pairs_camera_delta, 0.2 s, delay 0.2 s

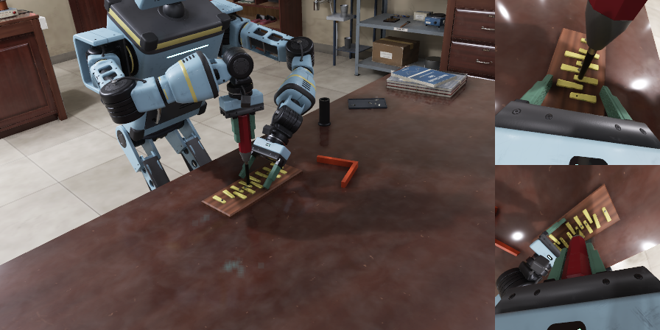R -9 -81 1293, 8 87 48, -92 25 -31, 33. L 22 42 1383, -48 86 -15, -71 -29 64, 90. Base. Camera 731, -8 -87 -48

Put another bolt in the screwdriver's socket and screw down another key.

R: position x=+1 y=+3 z=+0 rotation rx=+0.2 ry=-0.1 rz=+0.2 grip=-33 | L: position x=+0 y=+5 z=+4 rotation rx=+0.6 ry=+0.2 rz=+0.0
